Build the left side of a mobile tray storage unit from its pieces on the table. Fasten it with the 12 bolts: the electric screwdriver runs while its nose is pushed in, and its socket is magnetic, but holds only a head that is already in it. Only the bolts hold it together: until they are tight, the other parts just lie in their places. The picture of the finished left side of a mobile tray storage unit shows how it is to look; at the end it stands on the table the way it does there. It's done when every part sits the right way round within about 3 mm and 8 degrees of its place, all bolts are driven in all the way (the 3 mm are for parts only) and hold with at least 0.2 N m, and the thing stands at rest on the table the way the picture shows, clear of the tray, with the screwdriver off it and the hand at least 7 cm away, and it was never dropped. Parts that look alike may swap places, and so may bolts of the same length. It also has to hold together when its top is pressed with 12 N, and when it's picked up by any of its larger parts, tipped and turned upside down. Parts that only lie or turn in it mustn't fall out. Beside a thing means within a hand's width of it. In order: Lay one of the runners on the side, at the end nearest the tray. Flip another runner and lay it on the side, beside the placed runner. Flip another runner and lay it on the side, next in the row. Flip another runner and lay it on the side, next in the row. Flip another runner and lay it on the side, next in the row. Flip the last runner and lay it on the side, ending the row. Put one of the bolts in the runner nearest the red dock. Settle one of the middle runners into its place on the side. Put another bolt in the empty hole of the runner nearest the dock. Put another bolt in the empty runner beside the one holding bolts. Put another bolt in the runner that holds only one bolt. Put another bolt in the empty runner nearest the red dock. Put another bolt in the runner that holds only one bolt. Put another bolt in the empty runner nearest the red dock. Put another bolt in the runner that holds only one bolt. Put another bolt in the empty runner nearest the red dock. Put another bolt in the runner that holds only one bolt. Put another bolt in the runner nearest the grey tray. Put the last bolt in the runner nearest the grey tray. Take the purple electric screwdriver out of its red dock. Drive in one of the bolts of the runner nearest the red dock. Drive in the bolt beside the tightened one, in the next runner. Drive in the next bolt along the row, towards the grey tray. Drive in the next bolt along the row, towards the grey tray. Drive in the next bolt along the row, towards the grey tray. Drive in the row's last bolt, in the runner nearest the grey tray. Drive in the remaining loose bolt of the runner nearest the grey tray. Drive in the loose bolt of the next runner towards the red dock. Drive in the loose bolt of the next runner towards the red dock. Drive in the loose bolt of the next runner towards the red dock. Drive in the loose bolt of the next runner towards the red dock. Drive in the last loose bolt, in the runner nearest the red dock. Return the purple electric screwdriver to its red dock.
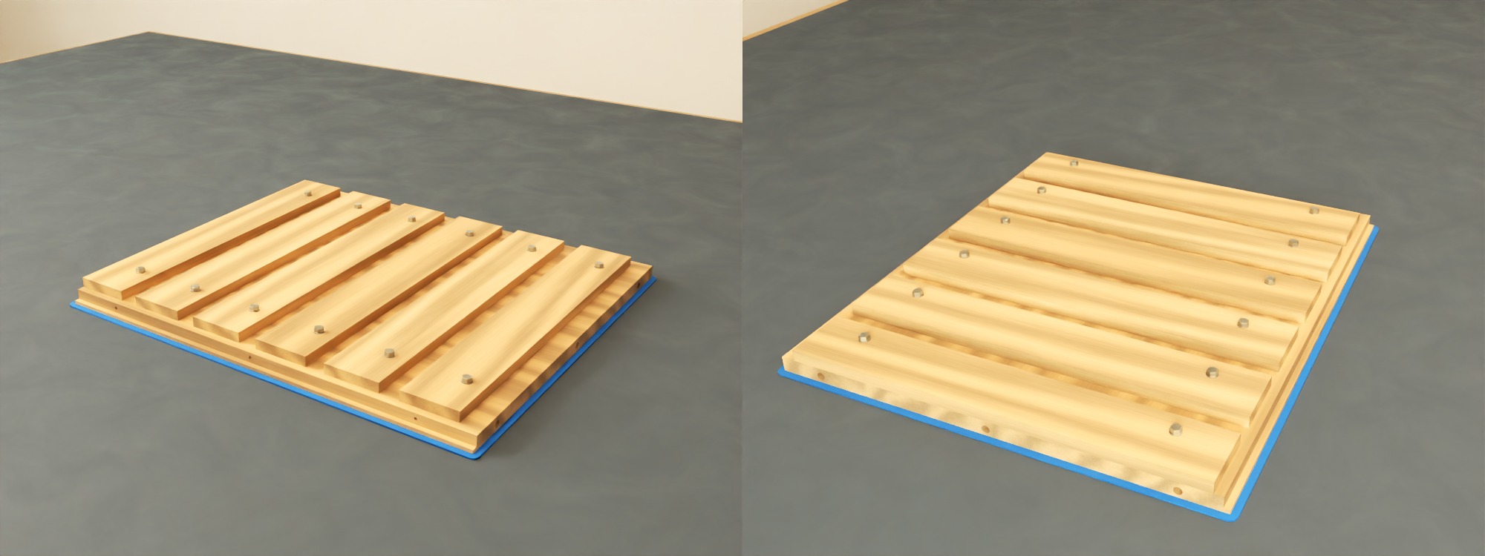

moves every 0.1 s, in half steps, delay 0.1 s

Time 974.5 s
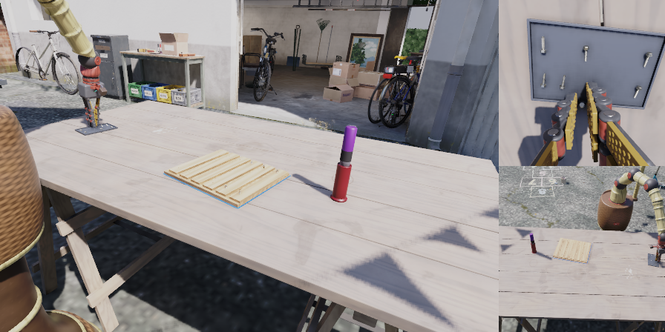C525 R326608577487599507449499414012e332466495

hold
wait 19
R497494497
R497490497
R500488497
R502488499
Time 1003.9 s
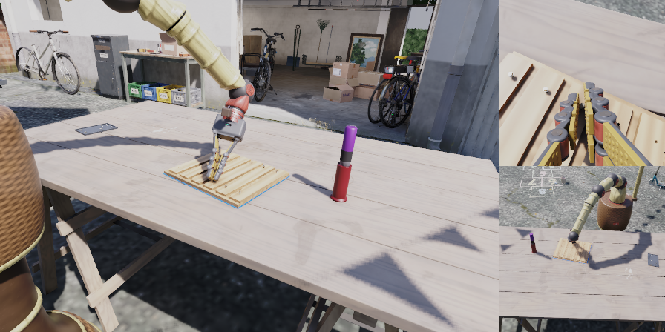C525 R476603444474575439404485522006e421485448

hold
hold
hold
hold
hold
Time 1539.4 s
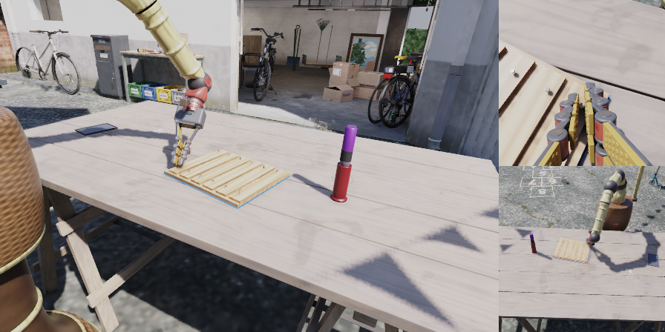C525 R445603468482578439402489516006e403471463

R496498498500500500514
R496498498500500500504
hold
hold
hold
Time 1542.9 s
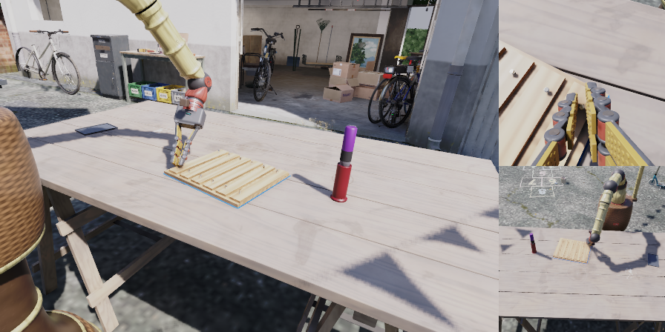C525 R445603468482577439402489516010e403471463

hold
hold
hold
hold
hold
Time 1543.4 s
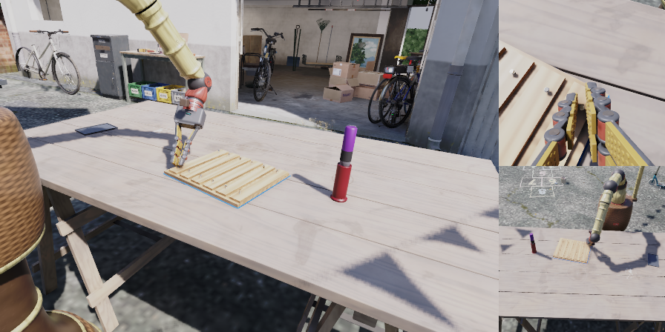C525 R445603468482577439402489516010e403471463

hold
hold
hold
hold
hold
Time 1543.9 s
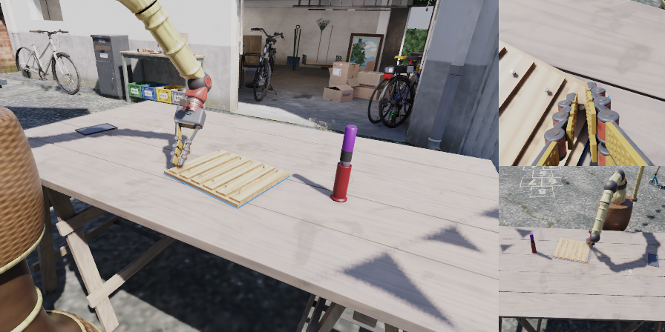C525 R445603468482577439402489516010e403471463

hold
hold
hold
hold
hold
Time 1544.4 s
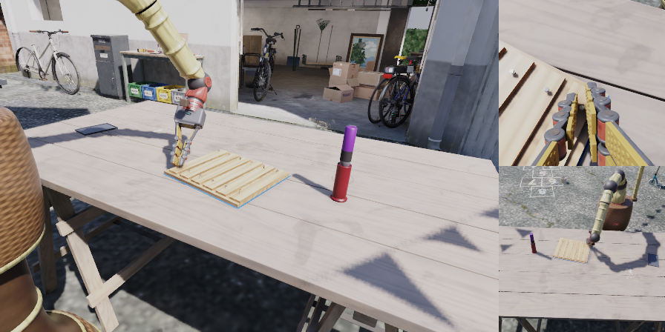C525 R445603468482577439402489516010e403471463

hold
hold
hold
hold
hold
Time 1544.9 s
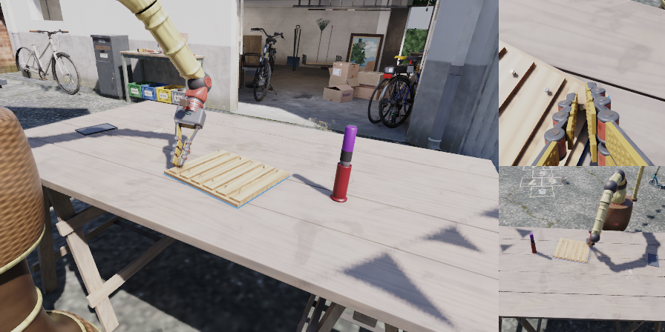C525 R445603468482577439402489516010e403471463

hold
hold
hold
hold
hold
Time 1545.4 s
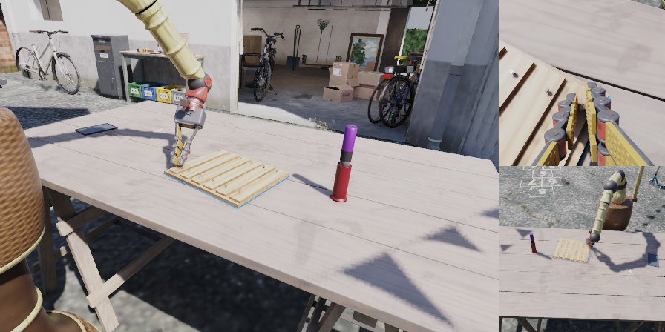C525 R445603468482577439402489516010e403471463

hold
hold
hold
hold
hold
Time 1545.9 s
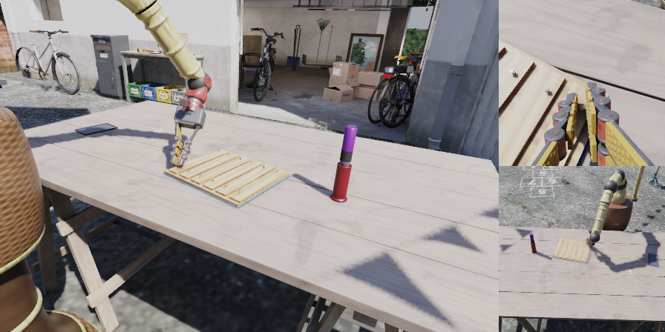C525 R445603468482577439402489516010e403471463

hold
hold
hold
hold
hold
hold
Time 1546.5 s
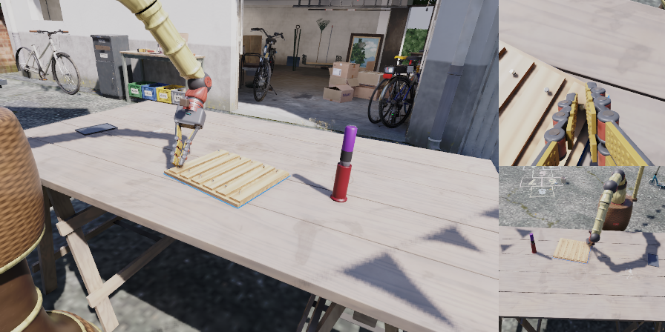C525 R445603468482577439402489516010e403471463

hold
R499496498
R499484498
R497466500
R498454501
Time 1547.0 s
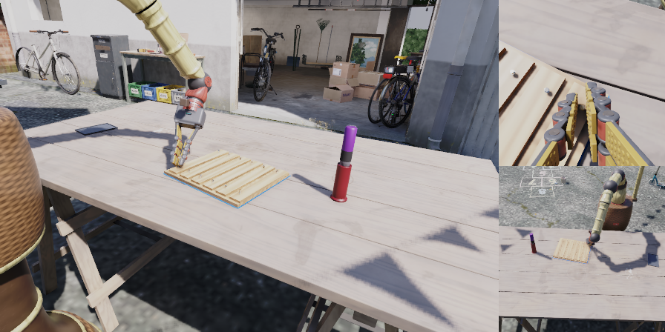C525 R445602468482577439402489516010e403471462

R498456501
R500470500
hold
hold
hold
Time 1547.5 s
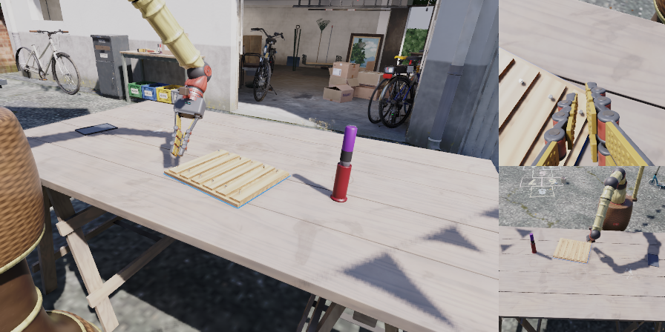C525 R445594468482578440402489516010e401465461

hold
hold
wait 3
B500499500
B500491500
B500479500
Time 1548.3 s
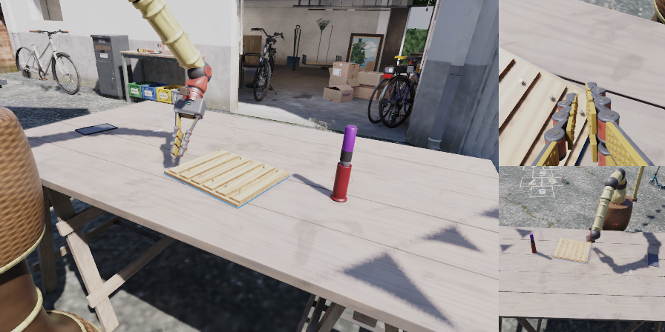C525 R445594468482577439402489516010e401465461

B500467500
B500456500
B500447499
B501441499
B501438500
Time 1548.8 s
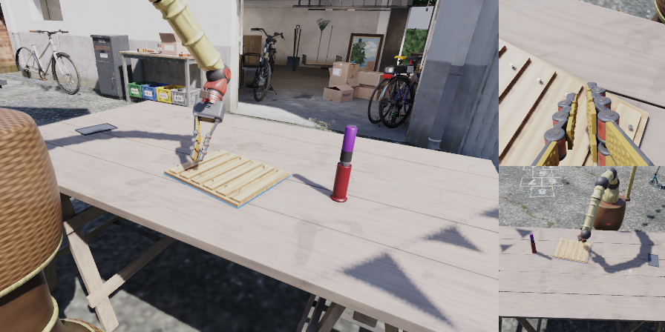C525 R465594458482577439402489516010e418465453

B500439500
B500443499
R494494499500500500500 B500450499
B500459500
B500470500
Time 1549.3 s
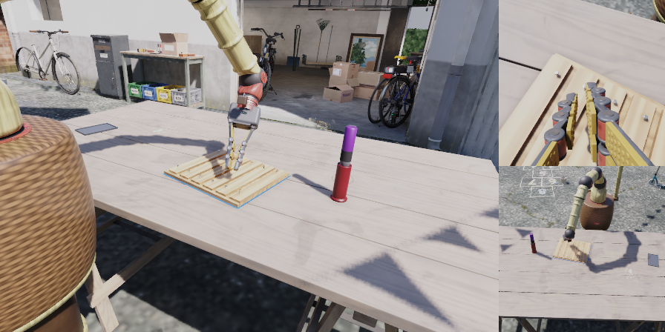C525 R490594446481578440402489516010e445465439

B500483500
hold
hold
hold
R502498496
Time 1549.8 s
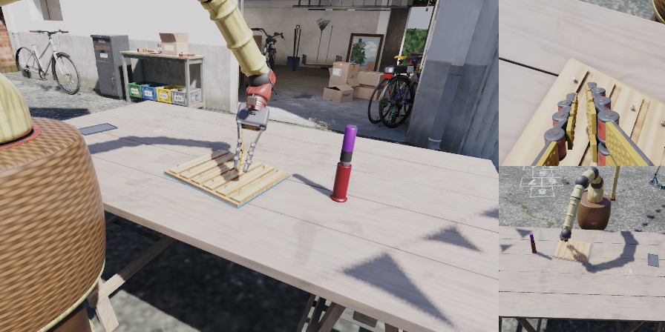C525 R496594443482577439402489516010e453465435

hold
hold
hold
hold
hold
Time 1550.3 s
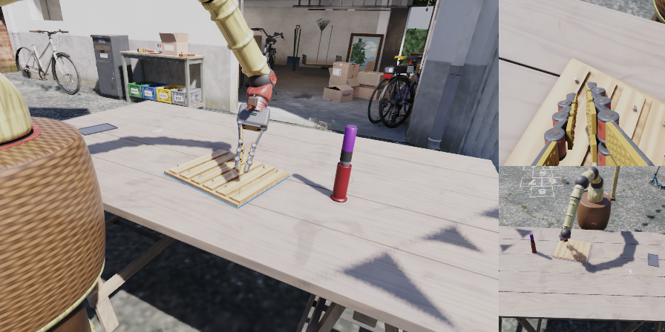C525 R497594442481577440402489516010e453465435

hold
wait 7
R497496500500500500540
R502484499500500500540
R507466496500500500540
R517440496500500500540
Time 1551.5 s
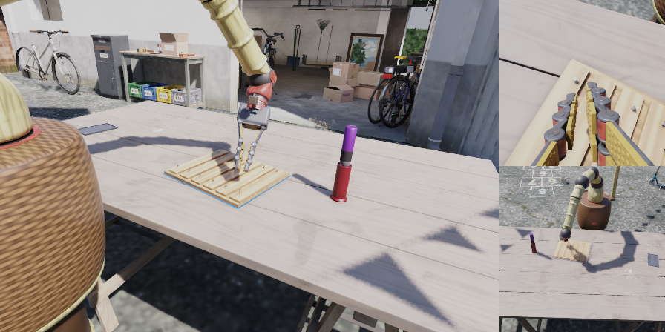C525 R497592442481577439402489516012e453465435

R527418496500500500540
R532404495500500500535
R532400495
R532400495
R533398493
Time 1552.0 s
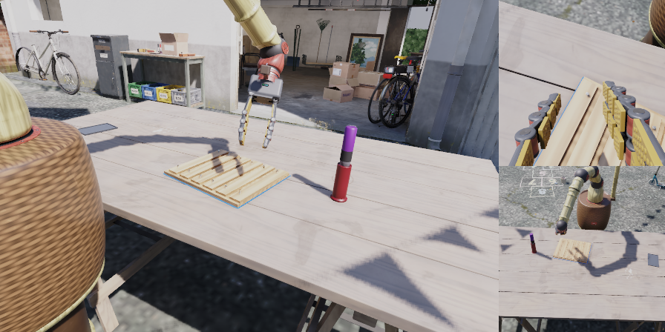C525 R505570441482578440402489516057e452454430

R539402491502504499500
R548408492506510498500
R561428492516524495500
R571454491527540488500
R578476488532552482500
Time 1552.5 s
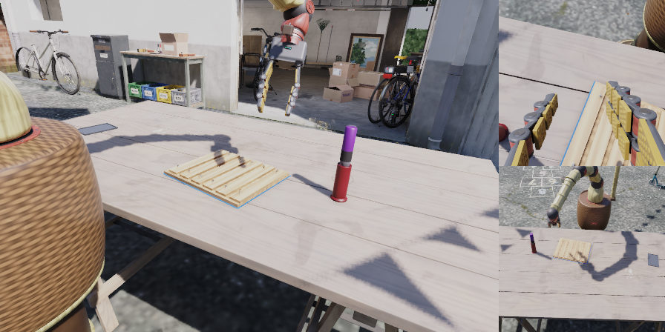C525 R519548439477583449404490527060e453446423

R580488487532554479500
R576496489531554475500
R573498495528554472500
R573498497526556468500
R574498496522554467500
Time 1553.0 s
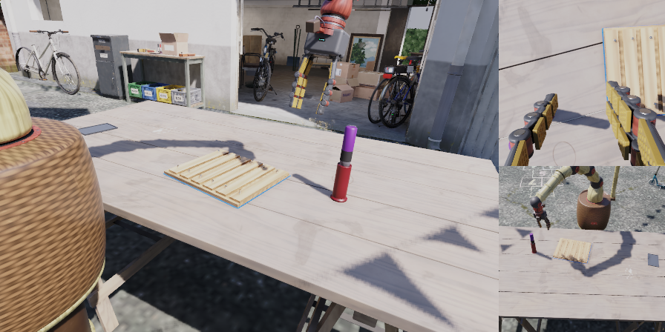C525 R540547437480597485426495568060e461445409

R573504495516544469500
R567510494509532477500
R563512495506520485500
R562514493504510492500
R552514494502504496500
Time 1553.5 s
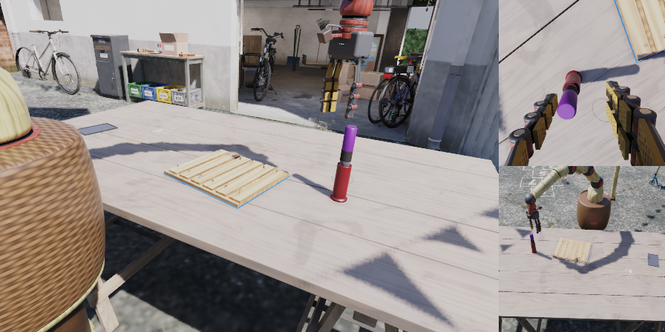C525 R559549436497600499450500587060e464446403

R541510493
R522502495
R506498498
hold
hold
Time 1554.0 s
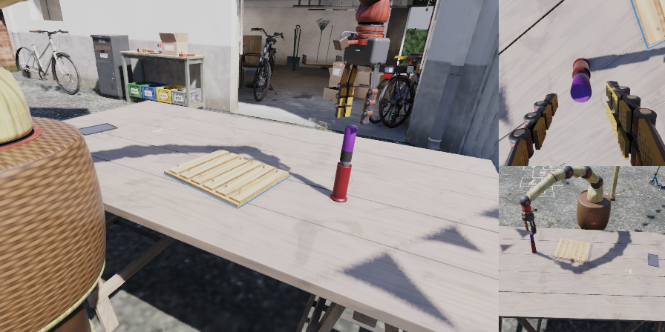C525 R567551435498600500451499587060e470454402

hold
hold
hold
hold
hold
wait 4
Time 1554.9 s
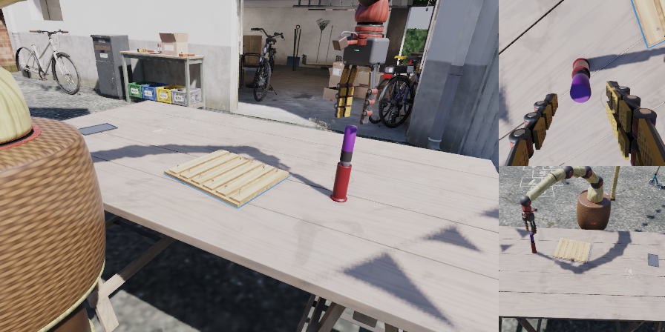C525 R567551435499600500451500587060e470454403

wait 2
R496500498
R496512498
R496526495
R498536494
R499540496
R499544498
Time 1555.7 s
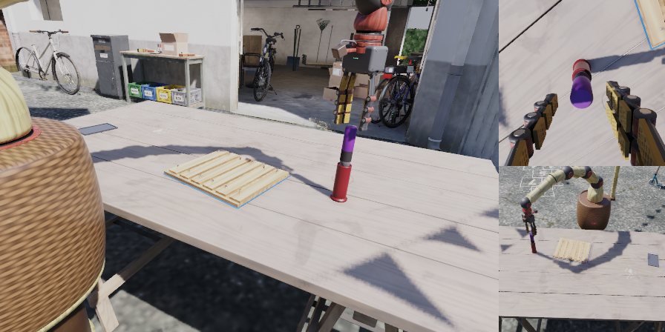C525 R567556434498600500451500587060e471457403

R497548500
R494548502
R494546502
R496534501
R497520497
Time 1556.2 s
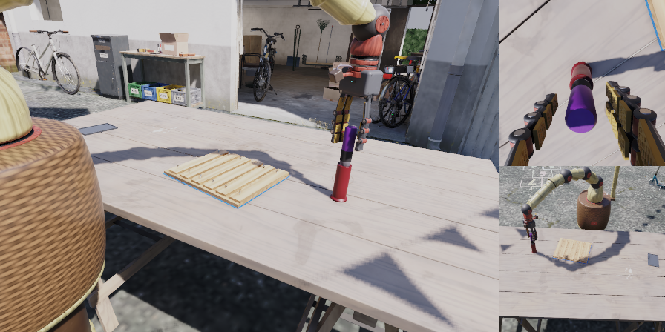C525 R567570435498600499451500587060e474463404

R497508497
hold
hold
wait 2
R497496500500500500460
R496496498500500500460
